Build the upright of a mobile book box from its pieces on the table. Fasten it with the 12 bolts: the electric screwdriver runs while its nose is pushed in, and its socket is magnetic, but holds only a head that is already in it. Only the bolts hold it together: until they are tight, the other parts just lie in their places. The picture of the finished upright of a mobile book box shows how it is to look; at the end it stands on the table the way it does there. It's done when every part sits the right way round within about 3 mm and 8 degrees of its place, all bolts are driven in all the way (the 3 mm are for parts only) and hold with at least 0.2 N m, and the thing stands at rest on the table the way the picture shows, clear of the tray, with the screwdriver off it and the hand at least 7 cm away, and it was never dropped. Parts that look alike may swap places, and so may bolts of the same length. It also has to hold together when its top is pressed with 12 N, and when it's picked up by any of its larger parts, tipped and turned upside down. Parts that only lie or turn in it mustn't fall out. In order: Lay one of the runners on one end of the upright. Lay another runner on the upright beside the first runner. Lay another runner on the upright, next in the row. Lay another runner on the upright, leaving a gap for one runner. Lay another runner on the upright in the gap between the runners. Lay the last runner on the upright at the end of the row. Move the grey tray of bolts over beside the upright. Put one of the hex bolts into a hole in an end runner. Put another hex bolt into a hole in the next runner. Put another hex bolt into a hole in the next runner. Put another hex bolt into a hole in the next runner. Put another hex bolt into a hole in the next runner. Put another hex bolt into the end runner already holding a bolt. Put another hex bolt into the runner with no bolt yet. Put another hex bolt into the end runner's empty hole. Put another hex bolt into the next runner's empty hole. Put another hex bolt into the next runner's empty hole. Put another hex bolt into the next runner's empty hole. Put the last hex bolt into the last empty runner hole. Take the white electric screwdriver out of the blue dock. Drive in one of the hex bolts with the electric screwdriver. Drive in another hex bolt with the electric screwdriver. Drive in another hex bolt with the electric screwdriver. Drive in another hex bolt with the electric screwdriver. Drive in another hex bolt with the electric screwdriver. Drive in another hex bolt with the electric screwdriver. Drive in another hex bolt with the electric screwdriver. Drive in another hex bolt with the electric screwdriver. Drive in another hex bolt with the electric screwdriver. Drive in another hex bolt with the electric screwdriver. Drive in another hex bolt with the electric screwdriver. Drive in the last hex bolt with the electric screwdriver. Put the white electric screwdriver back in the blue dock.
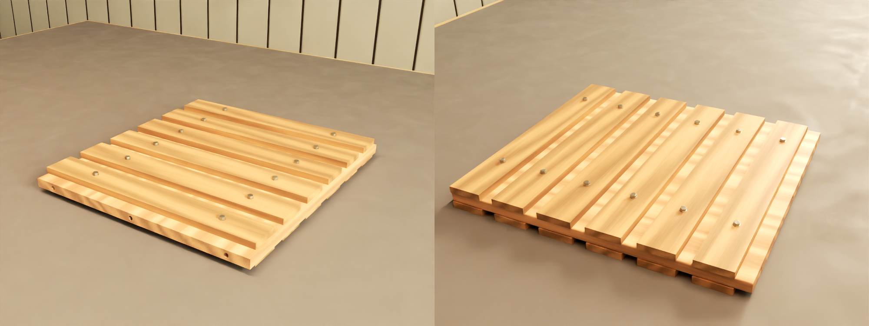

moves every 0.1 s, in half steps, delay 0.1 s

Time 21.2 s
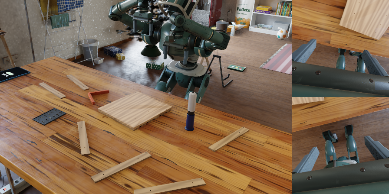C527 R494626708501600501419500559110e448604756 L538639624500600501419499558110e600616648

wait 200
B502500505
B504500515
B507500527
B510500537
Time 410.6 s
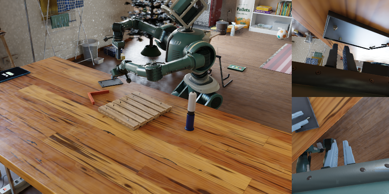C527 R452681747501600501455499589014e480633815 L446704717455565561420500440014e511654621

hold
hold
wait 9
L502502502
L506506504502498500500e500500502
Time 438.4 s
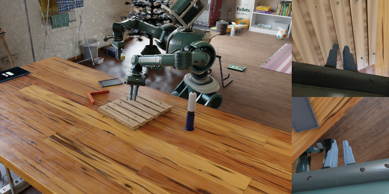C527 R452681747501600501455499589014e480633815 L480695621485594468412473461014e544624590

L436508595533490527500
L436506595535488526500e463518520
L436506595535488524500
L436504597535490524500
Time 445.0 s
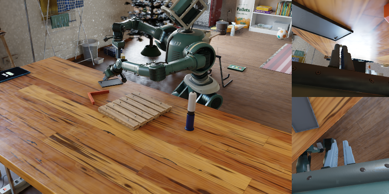C527 R452682747501600501455499589014e480635815 L435696693445569546434497425005e515648612

L564492411471500481500
L566498411467500479500
L570502409465498474500e533452471
L574504407463498472500
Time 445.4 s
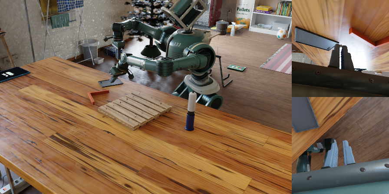C527 R452681747501600501455499589014e480635815 L449694675454584530434491426005e523638603

L574504407461500472500
L574504407461500472500
L576502409461500470500
L576502407461500468500e522466491
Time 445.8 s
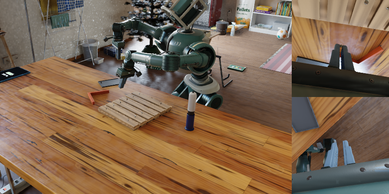C527 R452682747501600501455499589014e480635815 L465694655472596505432484429005e530630598

L576500407461500468500
L576500407463500470500
L574500407465500472500
L572498407469500473500
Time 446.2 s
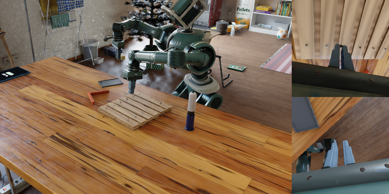C527 R452681747501600501455499589014e480634815 L482694635494597478428481434005e536624595

L570498407471498473500e535488483
L566500411473498477500
L559510422479500481500
L549522440485500483500
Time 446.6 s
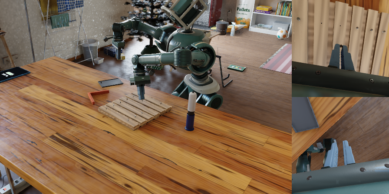C527 R452682747501600501455499589014e480635815 L497693616512590458424481438005e544622591

L527528467490500490500
L508528490
L500520500498500500500
L500510500
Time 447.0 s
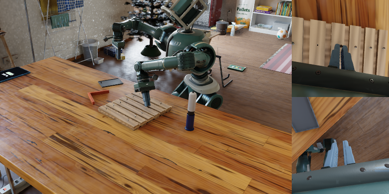C527 R452681747501600501455499589014e480635815 L504699608519585452423482439005e546625589

hold
hold
hold
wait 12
L500504500
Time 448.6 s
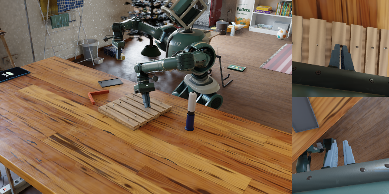C527 R452681747501600501455499589014e480635815 L504700608518585451423482439005e546626589

L500506500
L500506500
L500504500
L500504500
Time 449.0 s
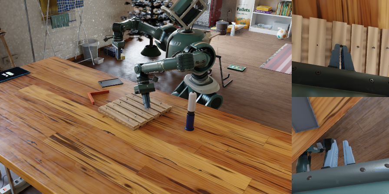C527 R452681747501600501455499589014e480635815 L504701608518585451423482439005e546626589

hold
L500502500
L500504500
hold
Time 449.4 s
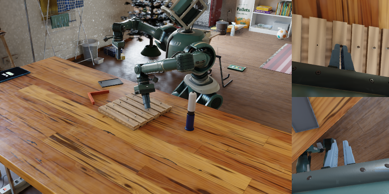C527 R452681747501600501455499589014e480635815 L504702608518585451423482439005e546626589

L500502500
hold
hold
hold
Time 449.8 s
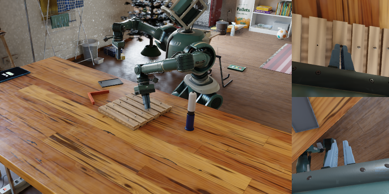C527 R452681747501600501455499589014e480635815 L504702608518585451423482439005e546627589

hold
hold
hold
hold
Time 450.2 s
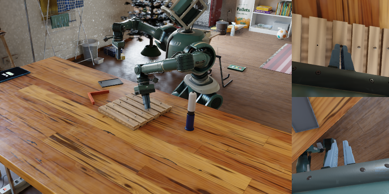C527 R452681747501600501455499589014e480635815 L504702608518585451423482439005e546627589

hold
hold
hold
hold
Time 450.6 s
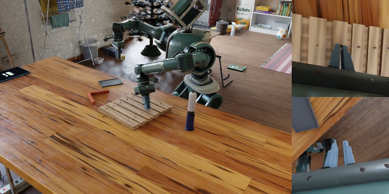C527 R452681747501600501455499589014e480635815 L504702608518585451423482439005e546627589

hold
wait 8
L500502500
L500504500500500500514
L500502500500500500508
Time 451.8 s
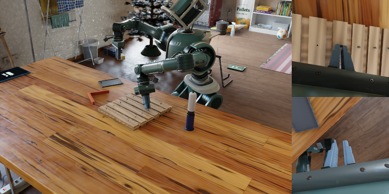C527 R452681747501600501455499589014e480635815 L504702608518585451423482439005e546627589

L500502500
hold
R498502498500500500508 L502500500
R489506483 L502484500
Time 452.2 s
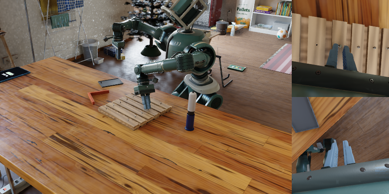C527 R452681747501600501455499589014e480635815 L503702608518585451423481439013e546627589

R479514467 L504464500504500500500
R468522451 L508442498514500505500
R459528438 L514428497524500509500e571476479
R455532430 L520428495532500511500
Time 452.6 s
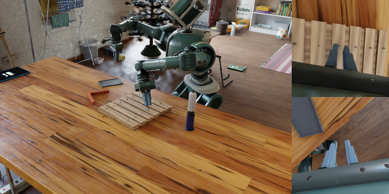C527 R448684741501600502455499589022e475634809 L504695608517588455423483438013e551624587

R453536426 L520438495534500511500
R453536424500498500500 L516458495528500509500
R453536422 L510474494518500507500
R453536424e469506419 L506488496
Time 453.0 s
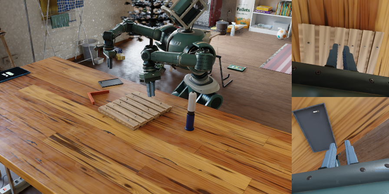C527 R438692725502600502455499589022e465634793 L508682607509597476424491436013e568624582

R457538428 L502496500
R466542443
R476546459
R485540477498500502500
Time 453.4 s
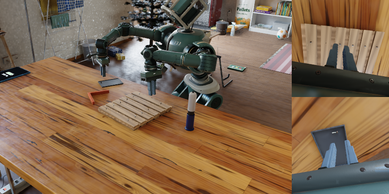C527 R428702709502600502454499589022e459638774 L509680607507598480424492435013e571624582

R492530494
R498516500
hold
hold
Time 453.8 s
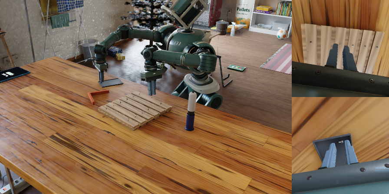C527 R427707707501600501454499589022e459641773 L509680607507598479424492435013e571624582

hold
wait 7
R498504498
R498510498
R498514498
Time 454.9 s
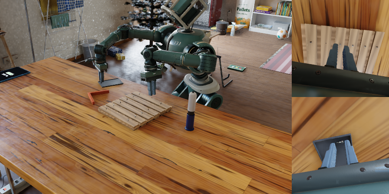C527 R427707707501600501454499589022e459641773 L509680607507598479424492435013e571624582

R498514500
R498512500
R500510500
R500506498
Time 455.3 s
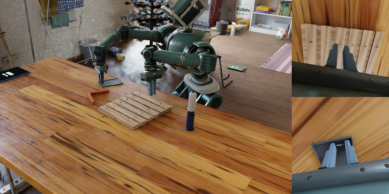C527 R426710707501600501454499589022e459642772 L509680607507598479424492435013e571624582

hold
R500502500500500500478
hold
hold
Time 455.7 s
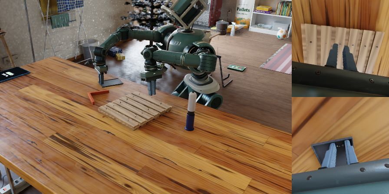C527 R426710706501600501454500589018e459642772 L509680607507598479424492435013e571624582

hold
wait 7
R500496500
R500480500500504500500
R500468498500514500500
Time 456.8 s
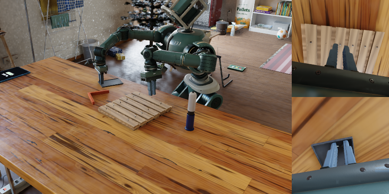C527 R426710706501600501454499589016e459642772 L509680607507598479424492435013e571624582

R502474496500534500500
R506488494500552500500
R506494492500562500500
R504498492500564500500
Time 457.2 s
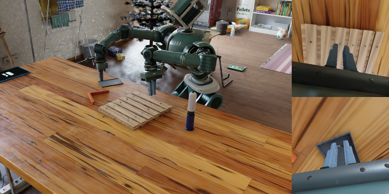C527 R427705706501600501477499597016e459640772 L509680607507598479424492435013e571624582

R504500492500564500500e500492494
R506500494500564500500
R506498492500564500500
R504498492500564500500
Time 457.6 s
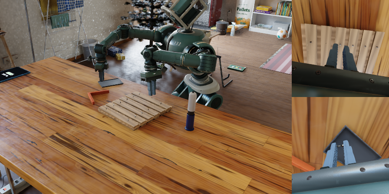C527 R429705704502600500531499595016e459639771 L509680607507598479424492435013e571624582

R504500492500564500500
R504500494498564500500
R504500494498564500500
R504498494500564500500
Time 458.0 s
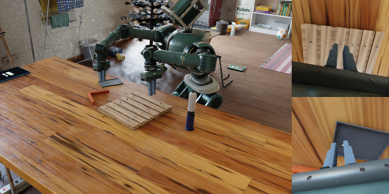C527 R430705702502600499567500574016e459639770 L509680606507598479424492435013e571624582

R504500492500564500500e500490494
R504500494500564500500
R506500494500564500500
R506502494500560500500
